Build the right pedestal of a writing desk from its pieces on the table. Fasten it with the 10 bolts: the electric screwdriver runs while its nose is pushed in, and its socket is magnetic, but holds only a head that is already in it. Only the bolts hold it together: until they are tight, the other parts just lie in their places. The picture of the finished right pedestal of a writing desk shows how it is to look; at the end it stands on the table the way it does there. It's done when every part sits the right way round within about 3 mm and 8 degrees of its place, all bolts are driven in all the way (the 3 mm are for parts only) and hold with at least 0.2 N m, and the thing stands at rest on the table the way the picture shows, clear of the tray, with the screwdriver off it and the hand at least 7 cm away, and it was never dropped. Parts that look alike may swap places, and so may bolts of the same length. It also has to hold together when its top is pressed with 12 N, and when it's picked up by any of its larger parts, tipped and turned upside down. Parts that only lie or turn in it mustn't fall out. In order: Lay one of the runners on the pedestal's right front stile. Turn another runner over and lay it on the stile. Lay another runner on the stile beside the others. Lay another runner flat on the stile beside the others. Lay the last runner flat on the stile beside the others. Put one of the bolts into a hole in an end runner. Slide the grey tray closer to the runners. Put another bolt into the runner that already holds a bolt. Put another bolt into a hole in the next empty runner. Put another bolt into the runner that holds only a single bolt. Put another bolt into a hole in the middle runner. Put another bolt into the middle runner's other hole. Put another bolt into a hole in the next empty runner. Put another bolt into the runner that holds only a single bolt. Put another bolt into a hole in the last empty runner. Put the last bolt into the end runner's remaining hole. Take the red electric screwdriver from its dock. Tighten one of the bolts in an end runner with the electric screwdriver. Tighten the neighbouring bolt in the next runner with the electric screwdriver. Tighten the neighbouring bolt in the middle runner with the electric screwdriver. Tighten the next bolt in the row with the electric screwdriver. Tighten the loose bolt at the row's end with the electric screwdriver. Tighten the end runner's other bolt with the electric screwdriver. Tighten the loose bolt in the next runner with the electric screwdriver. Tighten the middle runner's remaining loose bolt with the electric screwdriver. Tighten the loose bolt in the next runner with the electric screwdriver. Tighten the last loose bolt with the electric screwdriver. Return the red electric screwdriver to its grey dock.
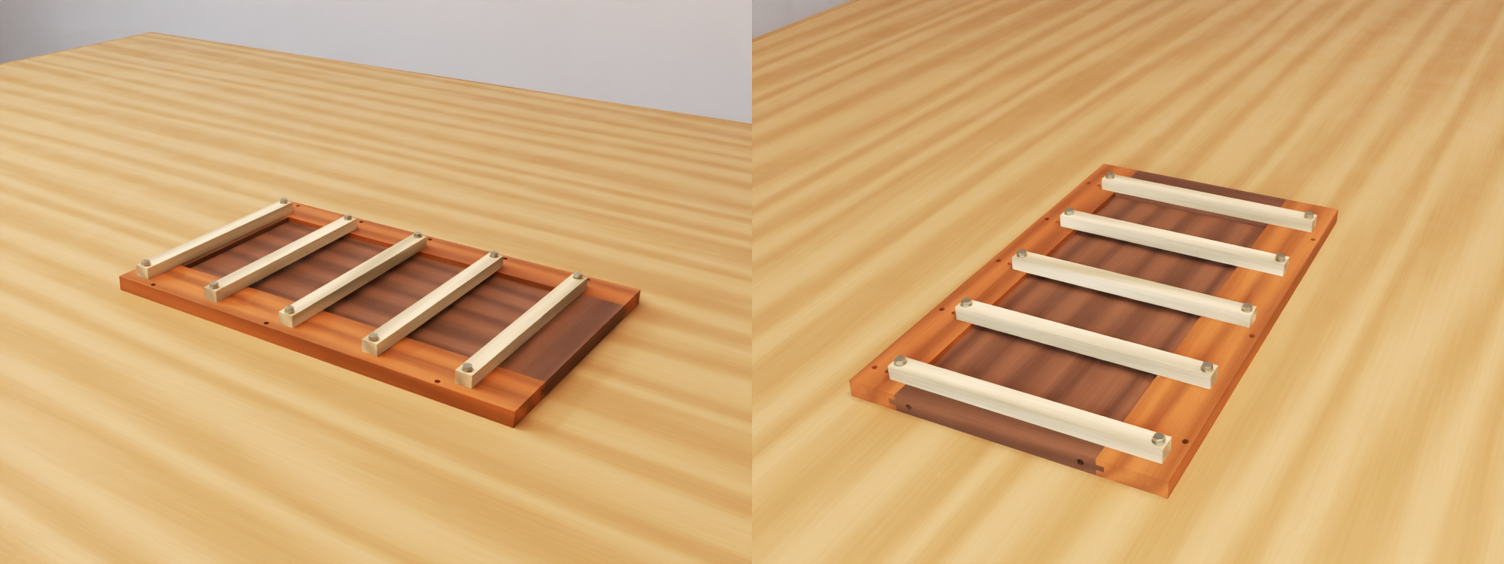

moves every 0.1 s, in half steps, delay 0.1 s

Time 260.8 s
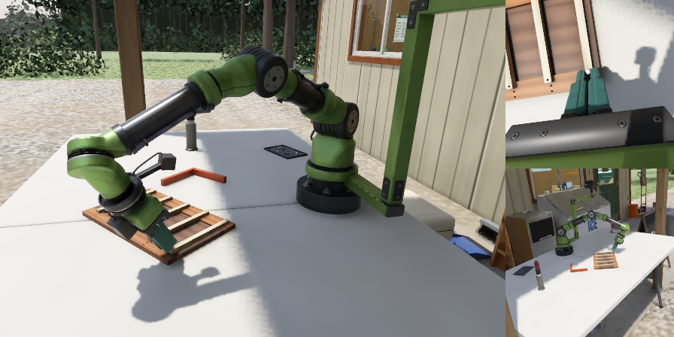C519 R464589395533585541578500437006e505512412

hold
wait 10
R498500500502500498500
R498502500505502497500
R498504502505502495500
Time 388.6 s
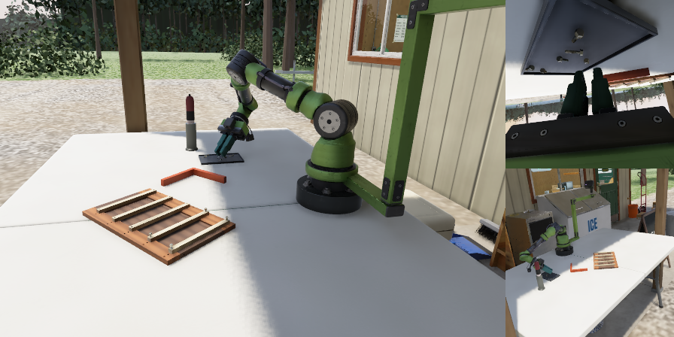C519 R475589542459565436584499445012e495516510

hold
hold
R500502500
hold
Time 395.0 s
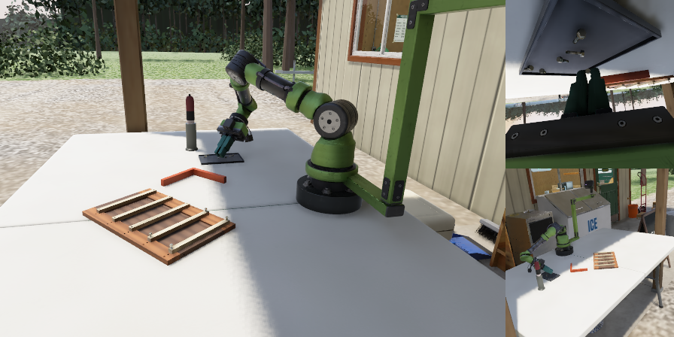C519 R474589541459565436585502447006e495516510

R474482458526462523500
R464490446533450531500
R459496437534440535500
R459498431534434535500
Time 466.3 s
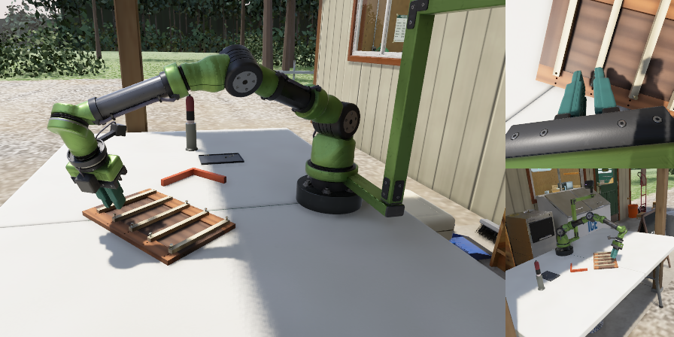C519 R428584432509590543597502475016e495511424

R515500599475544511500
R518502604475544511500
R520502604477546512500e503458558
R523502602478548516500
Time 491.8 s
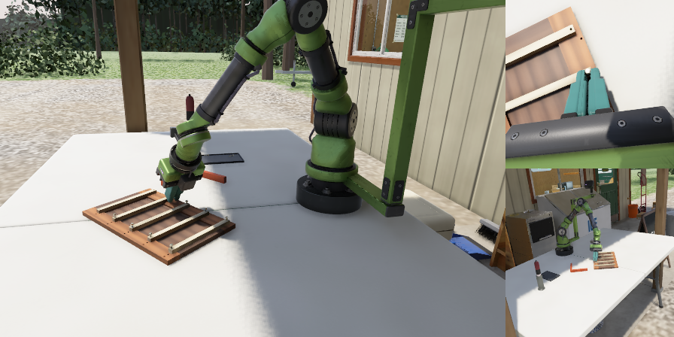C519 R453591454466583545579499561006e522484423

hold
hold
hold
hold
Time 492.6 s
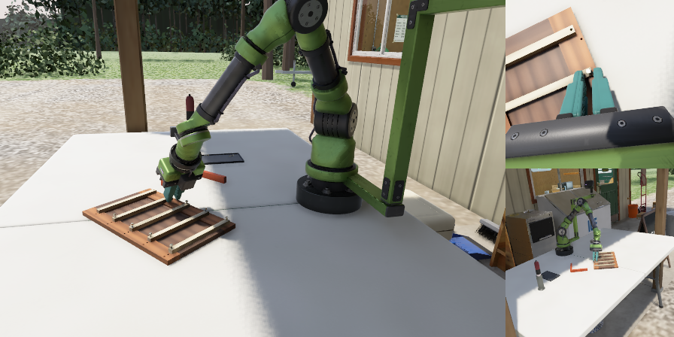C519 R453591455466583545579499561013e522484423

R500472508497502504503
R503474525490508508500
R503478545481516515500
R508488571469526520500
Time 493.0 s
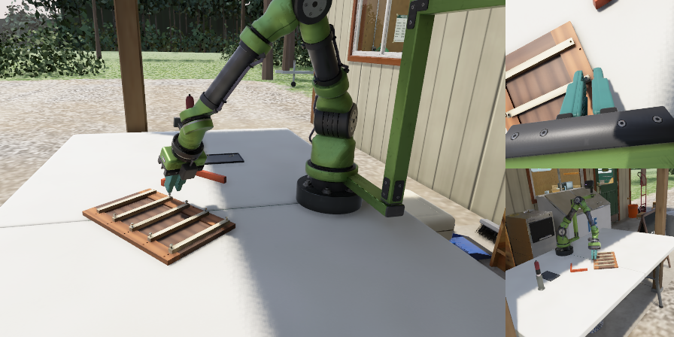C519 R453585458464583542582506558013e525480427

R513498590462534525496
R513502588462532525500
R512504576466528520500
R509504567468526516500
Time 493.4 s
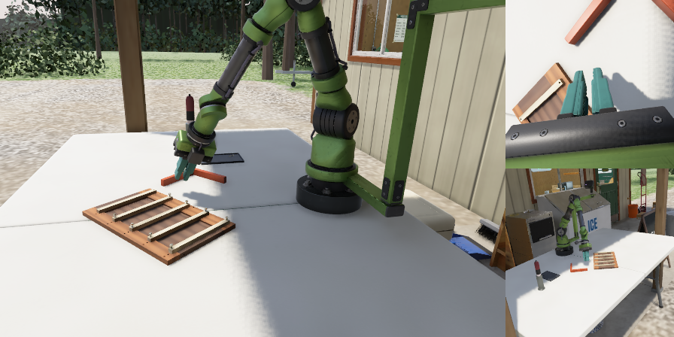C519 R455585476457586528588533533012e524474441

R508502561473522515500
R510500553477520512500
R509500549478518510500
R509500549478516510500e510494575
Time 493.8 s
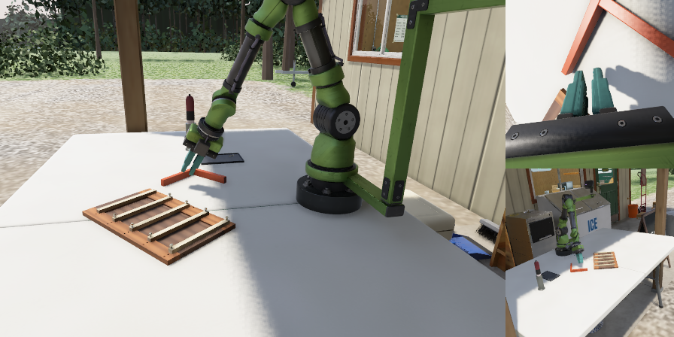C519 R457585488452586518588546510012e523471459

R511500549478516510500
R513502547478518508500
R514500552476520507500e516502562
R514500554474520509500
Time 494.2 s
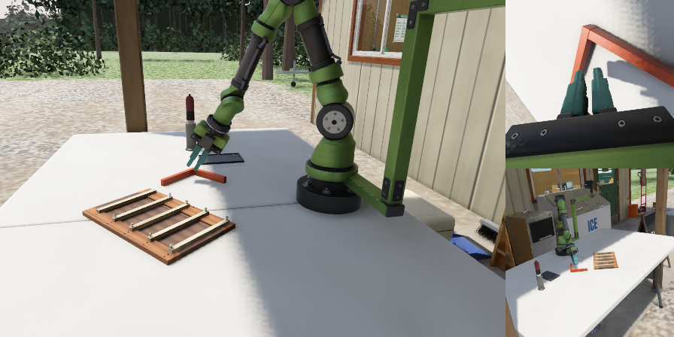C519 R459585498448585510585553491012e525470474

R516500554474520509500
R521500571466524509500e503510547
R530502594453532511500e488520549
R539506603445536510500e477528555
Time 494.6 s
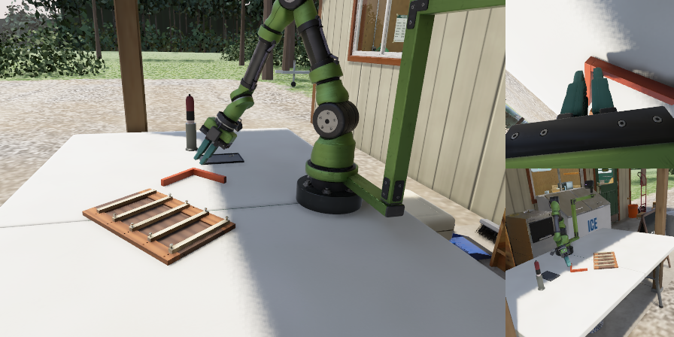C519 R463585512443582499577553465012e528471486

R539504602445534508500e470536559
R542502598446532506500e470542561
R546502595446532504500e471550566
R547502593446530504500e474558570
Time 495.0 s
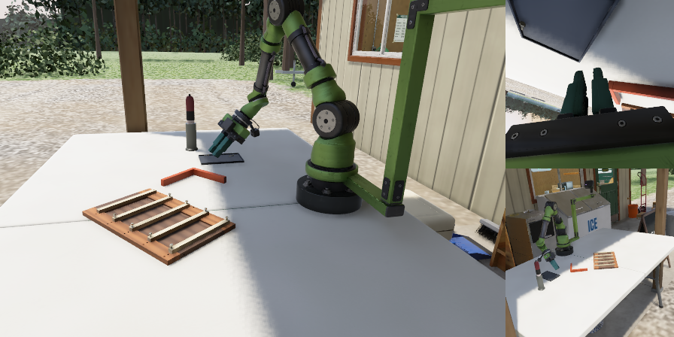C519 R472586534437575482561535429012e522479498

R545504591449528502500e481566574
R540508575455522499500e483566566
R533512558465516499500e480564551
R519512536478510500500e482548531
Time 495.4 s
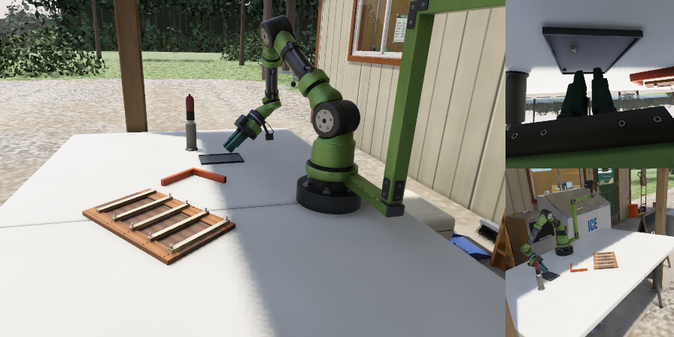C519 R481588551432567469546506411012e518492513

R509512518490506500500
R503506507
R500502502
R498500502500500500500
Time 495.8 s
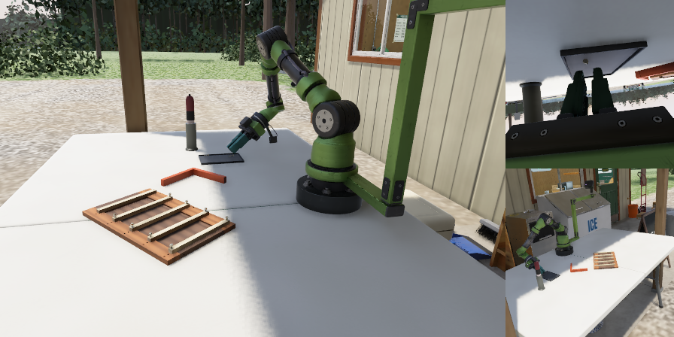C519 R483589555431564467542500409012e516499518

hold
hold
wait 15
R502502500500502500500
R502504500
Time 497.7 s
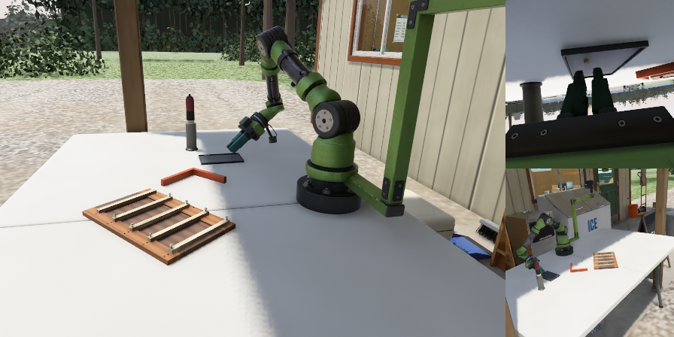C519 R483590555431564467542499409012e516499518

R502506500
R500508500
R500508500
R500508500
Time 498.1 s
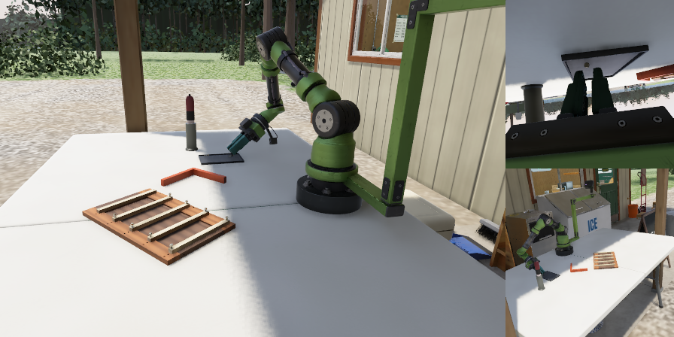C519 R483591555430564468542499409012e515500519

R500510500
R500510500
R500508500
R500506500500500500488
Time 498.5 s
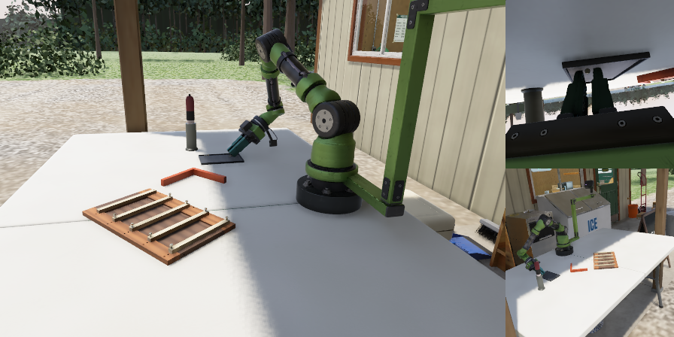C519 R483593555430564468542499409012e515501519

R500500500
hold
hold
hold
hold
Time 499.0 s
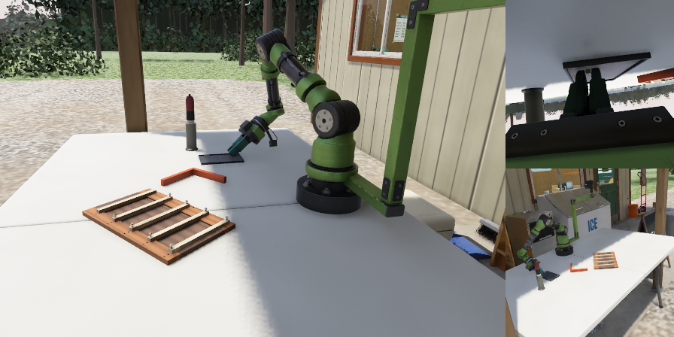C519 R483593555430564468542499409007e515501519

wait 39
R500496500
R500492500e495498495
R498484498e486496487
R495478493502498498500e480492478
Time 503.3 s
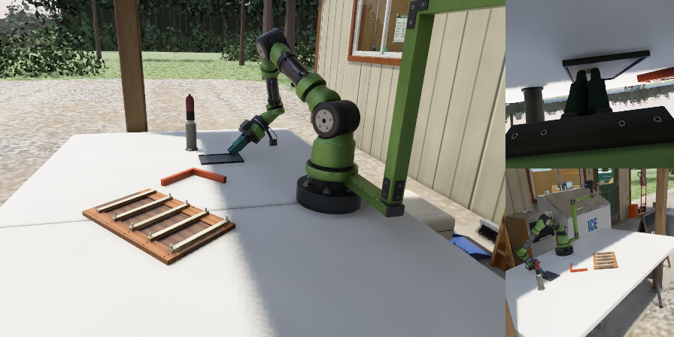C519 R483592555430564468542499409006e515501519

R483476480505494493500e467486461
R470478468509488487500
R453484450514482482500
R441492435517478477500
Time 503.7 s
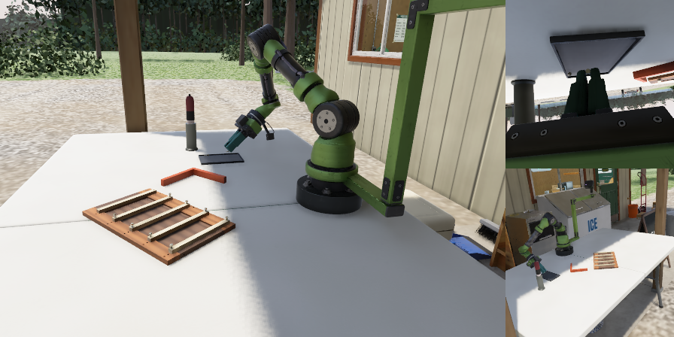C519 R480587551435569467546501411006e508498511

R433498426517474475500e447484406
R430500423518472473500
R432500423519472475500
R436502424521472478500
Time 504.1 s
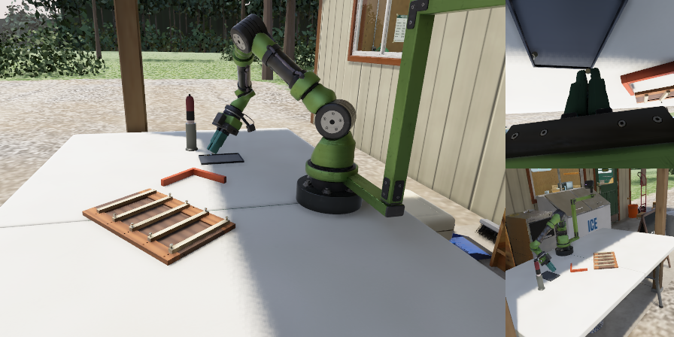C519 R466586536455583467562502421006e498494492

R440502423522474480500
R442500421522474480500
R443498419522474480500
R443498417522474482500
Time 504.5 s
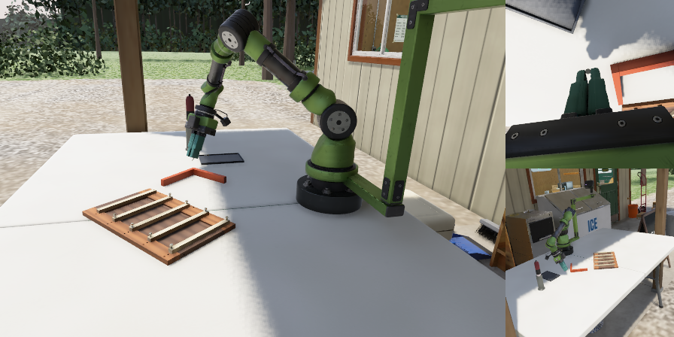C519 R453586520475594475576503436006e493493472

R445498416524474484500
R446498414525474485500
R448500410525476487500
R450498411526476491500
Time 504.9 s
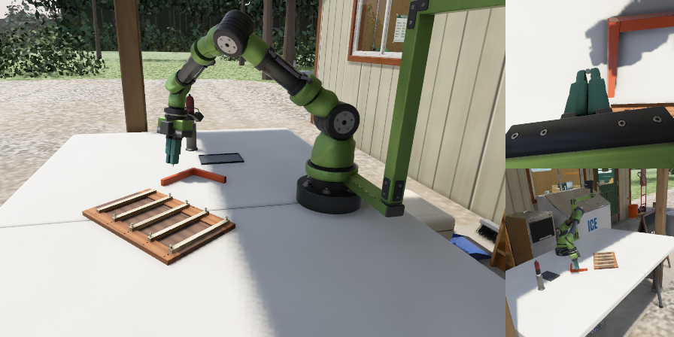C519 R441586502492599489588502452006e491496454

R452498411526476491500
R450500411527476489500
R452500411524476491500
R457500410524476493500
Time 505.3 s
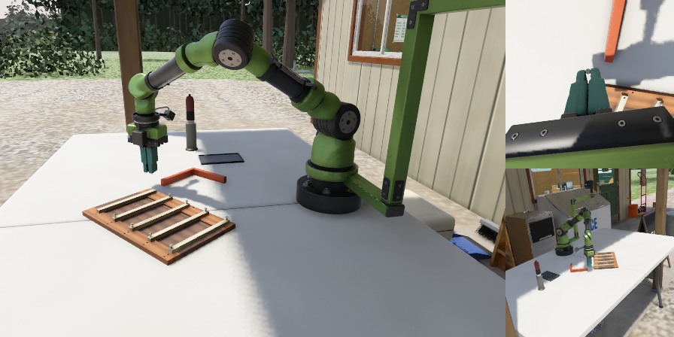C519 R431585483500600508595503469006e492502438

R462500405525476495500
R465502401525478497500
R469502400525478499500
R475500399527478499500
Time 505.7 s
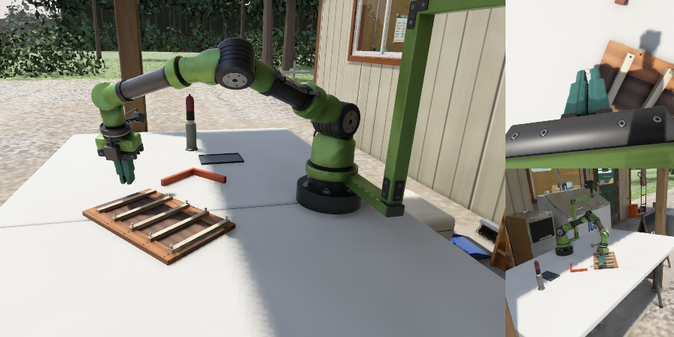C519 R422585462501596527599503487006e494511426

R477500402527478499500
R478504406525478499500
R481506419521482498500
R484508436515486497500
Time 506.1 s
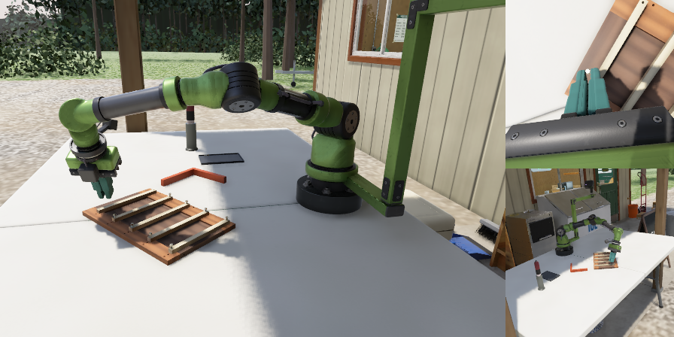C519 R417585441496589545600503504006e496521417

R489510461509492498500
R497510483504496499500
R501506494
R500502498
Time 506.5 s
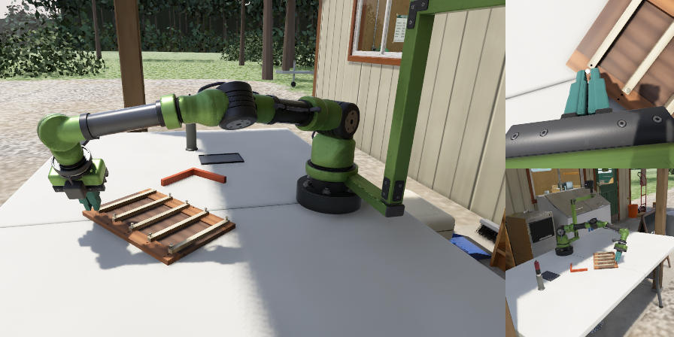C519 R414587432494585552599500511006e494528417

hold
hold
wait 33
R500500502
R501502506
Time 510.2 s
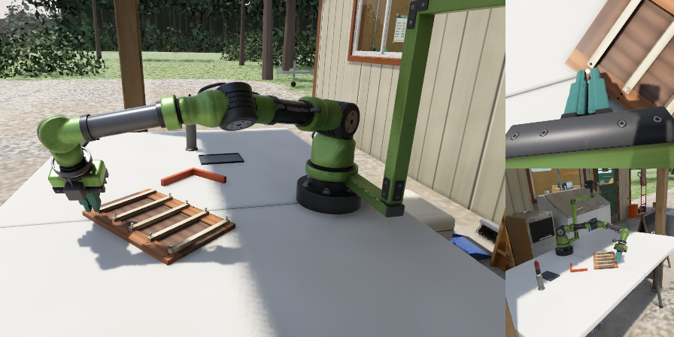C519 R415588432494585552599501511006e494528417

R502502513502500500500
R503502515
R504504513
R503504507
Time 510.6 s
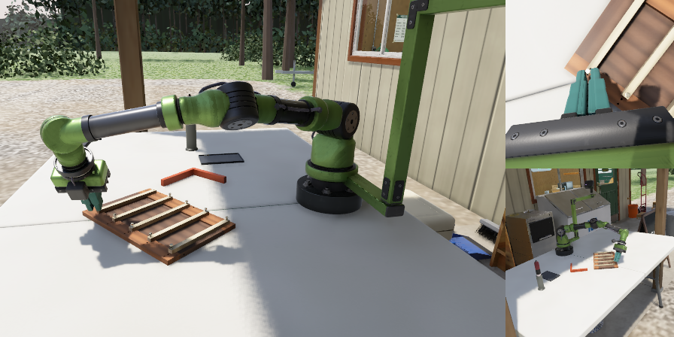C519 R415588434494585553599501511006e495528416

R502504502
hold
hold
hold
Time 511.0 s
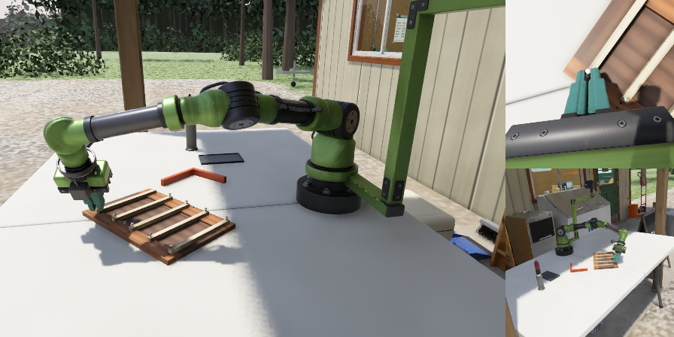C519 R415589435494585553599501511006e495528415

hold
Re498512500
hold
hold
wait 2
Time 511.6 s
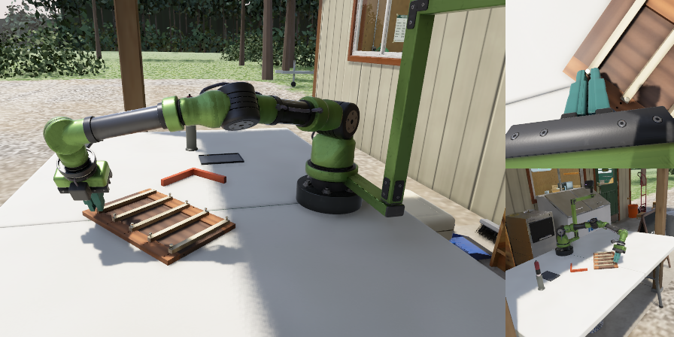C519 R415589435494585553599500511006e495528415

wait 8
R500502500498498500500
R500502500496496499500
R500502498494496499500
R500502500494496499500
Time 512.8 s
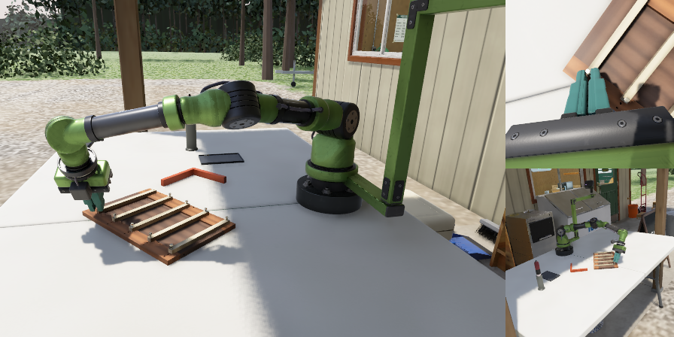C519 R415589435493586551599500513006e495527415

hold
R500502500
hold
R500504500
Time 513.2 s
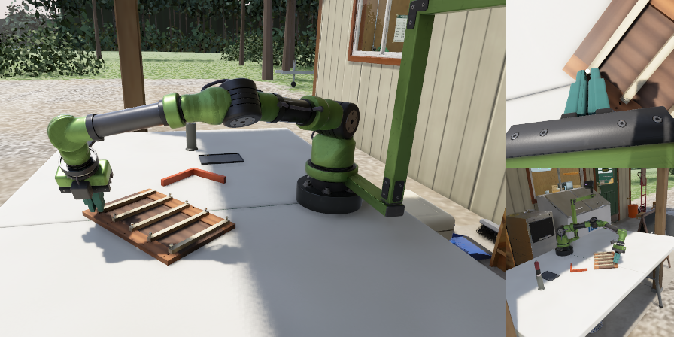C519 R415589435493587549599500514006e496526415

hold
R500504500
hold
R500504500
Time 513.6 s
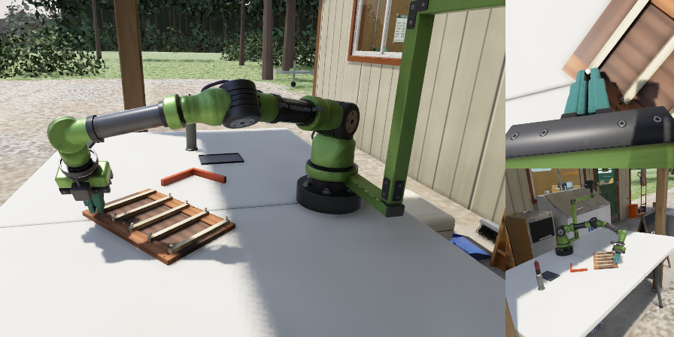C519 R415590435493587549599500514006e496527415

R500504500
R500504500
hold
R500502500
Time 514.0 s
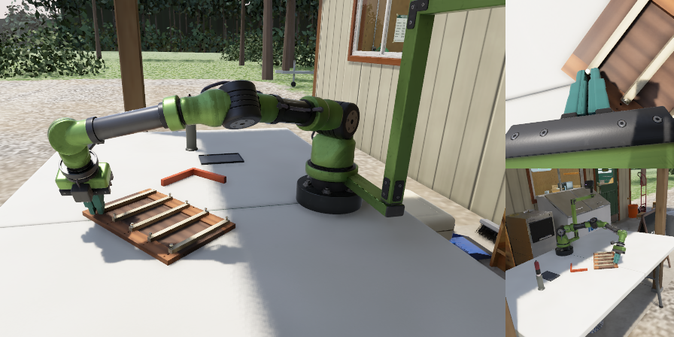C519 R415591435493587549599500514006e495527415

hold
hold
Re504516491
hold
hold
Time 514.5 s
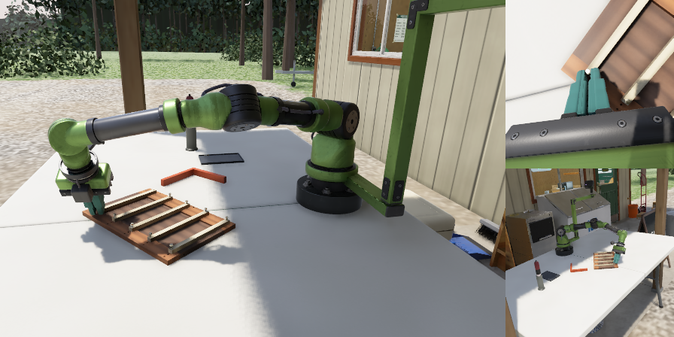C519 R415591435493587549599500514006e496529414

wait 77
R500500500500500500514
R500500500500500500507
hold
hold
hold
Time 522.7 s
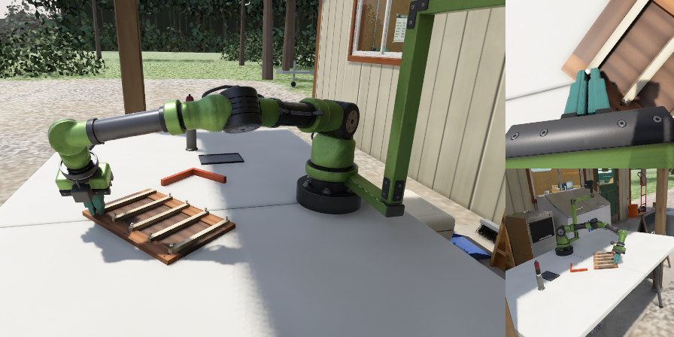C519 R415591435493587549599500514006e496529414

R500500500500500500496
hold
hold
R500498500
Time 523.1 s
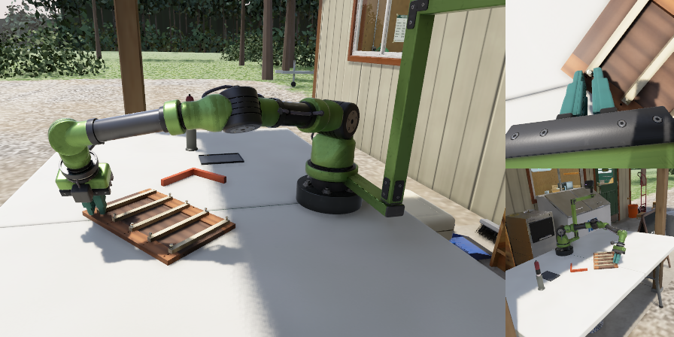C519 R415591435493587549599500514013e496529414

R500494500500500500497
R500486502
R501476506500502502500
R504472521497506504500
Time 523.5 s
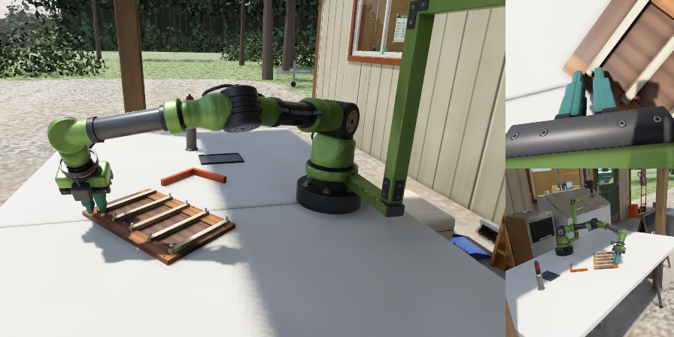C519 R415590435493587549599500514016e496529414

R508476542495514505506
R513486566492522509500
R517494587487528512500
R519502598487532514500
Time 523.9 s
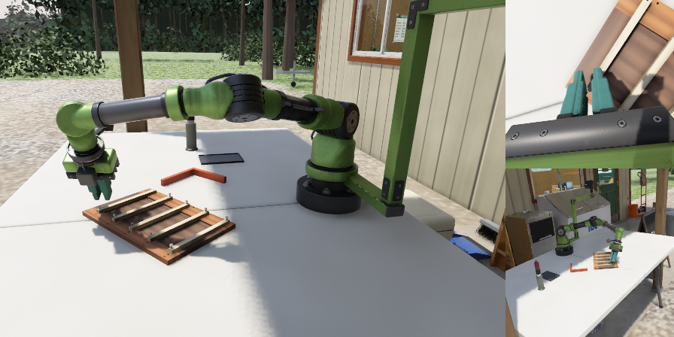C519 R417585443494588546600505504013e498523414

R520504606487534516500
R521506608487536516500
R524504607487536512500
R526502605487536512500
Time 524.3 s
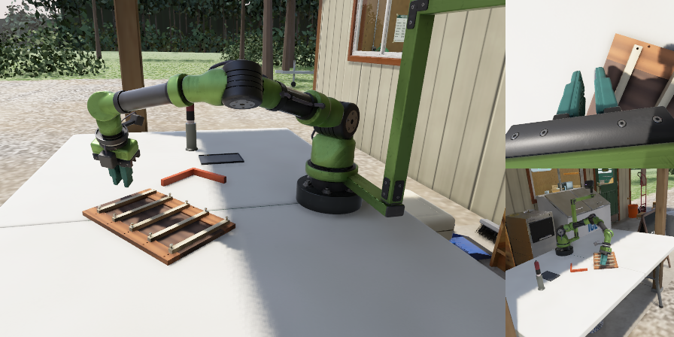C519 R421586465494592538596515478019e496518418

R530502604487538512500
R535502601486540511500
R537502599486540509500
R540502598486540509500
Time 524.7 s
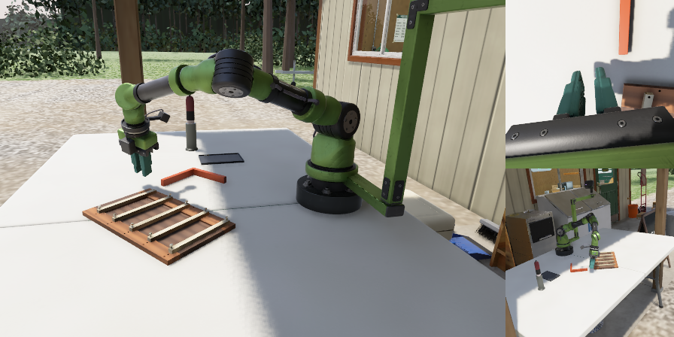C519 R428586488496595530585519451019e492513427

R540504596486540509500
R542506596488540508500
R544508598489540506500
R546510597487542506500
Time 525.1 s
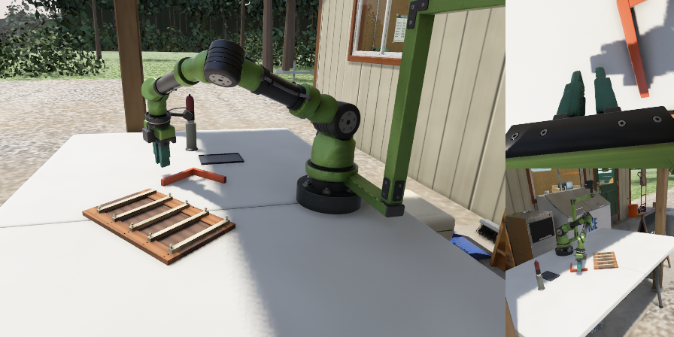C519 R436587509497598521565518426019e487510440

R551508594487542506500
R555506592487542504500
R557506595487542504500
R555506594487542502500
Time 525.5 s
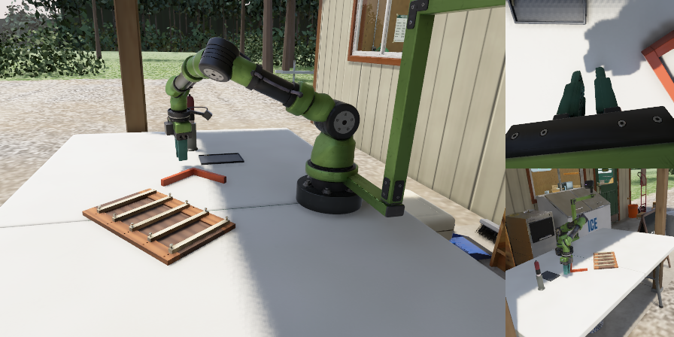C519 R447589529499599512538511408019e483509457

R555504594487542502500
R550506585489538502500
R541510571492532500500
R529512549494522499500
